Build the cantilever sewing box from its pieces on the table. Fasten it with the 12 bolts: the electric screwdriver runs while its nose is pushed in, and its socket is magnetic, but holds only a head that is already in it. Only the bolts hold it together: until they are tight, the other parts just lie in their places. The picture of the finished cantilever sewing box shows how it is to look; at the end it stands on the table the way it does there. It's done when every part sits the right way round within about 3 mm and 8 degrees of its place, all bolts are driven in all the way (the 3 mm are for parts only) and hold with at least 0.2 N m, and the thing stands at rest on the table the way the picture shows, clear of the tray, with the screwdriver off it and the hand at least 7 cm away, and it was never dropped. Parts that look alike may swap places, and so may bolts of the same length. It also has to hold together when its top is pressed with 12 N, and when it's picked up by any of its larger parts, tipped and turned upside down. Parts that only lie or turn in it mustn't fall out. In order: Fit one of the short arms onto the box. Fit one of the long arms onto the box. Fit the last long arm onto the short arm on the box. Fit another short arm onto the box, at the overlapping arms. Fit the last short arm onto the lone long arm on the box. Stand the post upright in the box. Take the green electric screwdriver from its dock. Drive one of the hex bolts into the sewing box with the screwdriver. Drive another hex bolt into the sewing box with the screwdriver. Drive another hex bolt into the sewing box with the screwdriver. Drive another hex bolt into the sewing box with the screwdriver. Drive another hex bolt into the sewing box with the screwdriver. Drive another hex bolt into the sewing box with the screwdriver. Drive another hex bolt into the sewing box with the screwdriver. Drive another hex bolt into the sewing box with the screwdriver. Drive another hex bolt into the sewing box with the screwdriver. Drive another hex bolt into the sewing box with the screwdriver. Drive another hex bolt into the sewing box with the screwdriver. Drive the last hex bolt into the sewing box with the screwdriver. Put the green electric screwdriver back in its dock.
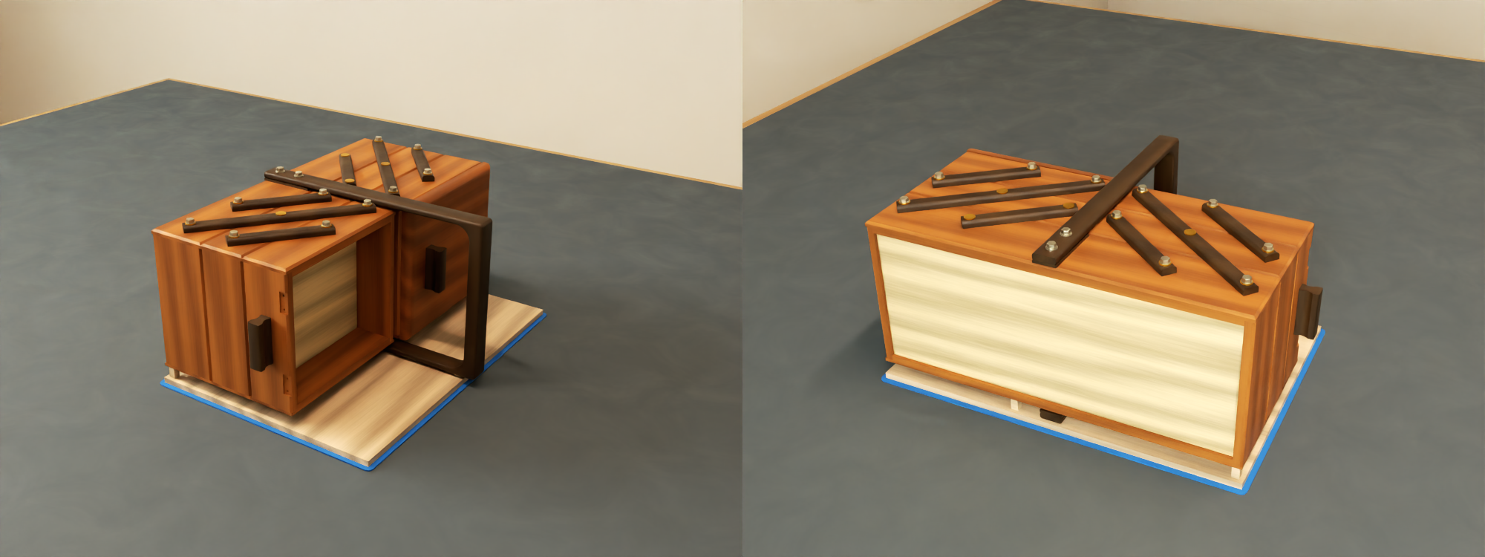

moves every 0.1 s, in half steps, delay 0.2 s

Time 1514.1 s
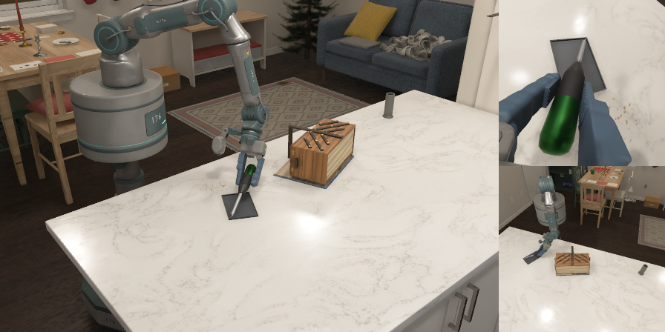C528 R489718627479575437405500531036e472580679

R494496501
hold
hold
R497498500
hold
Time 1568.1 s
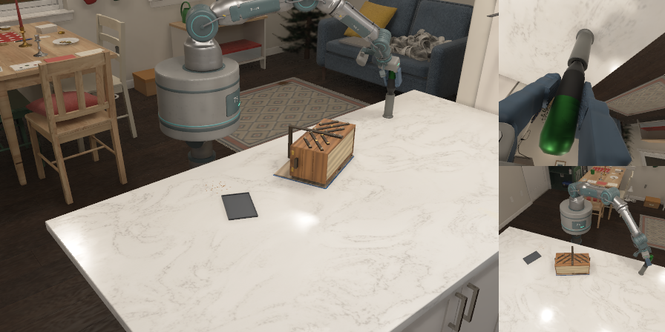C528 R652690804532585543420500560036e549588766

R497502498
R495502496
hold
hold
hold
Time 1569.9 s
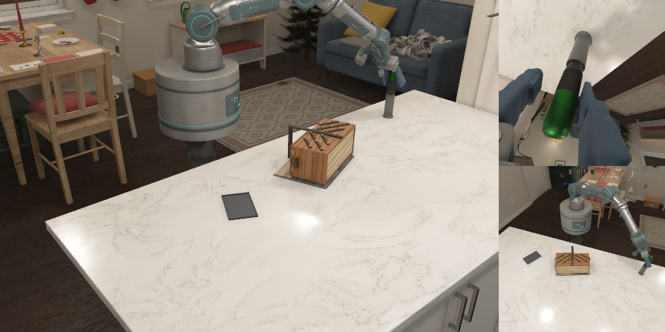C528 R649686802532584543420500559062e547579765

R471428469
R471434469
R473444473
R477454478
R485472489
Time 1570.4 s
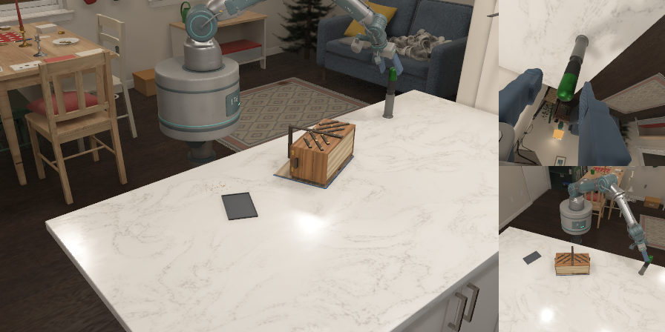C528 R642670794532584543420500560062e540563760

hold
hold
hold
hold
hold
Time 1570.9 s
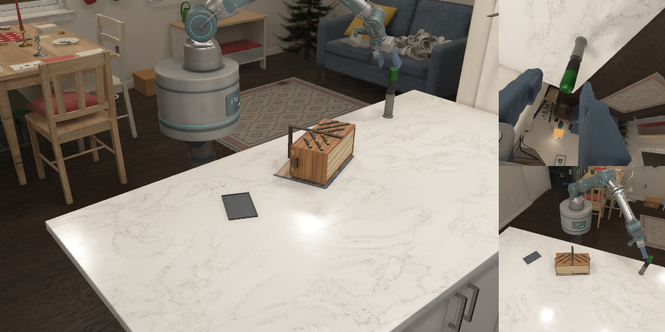C528 R640665792532585543420500559062e539560760

hold
hold
hold
hold
hold
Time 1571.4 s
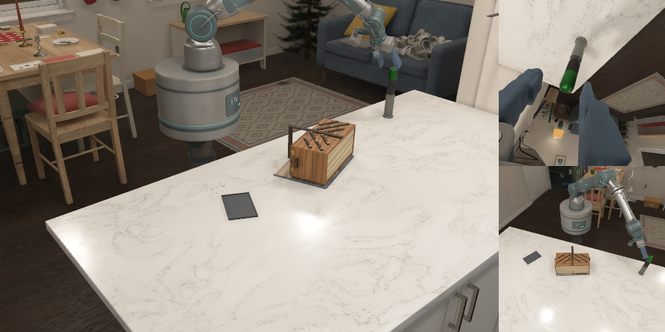C528 R640665792532585543420500559062e539560760

hold
hold
hold
hold
hold
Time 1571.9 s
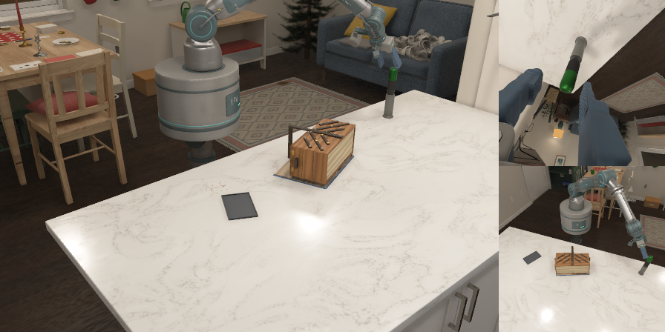C528 R640665792532585543420500559062e539560760

done
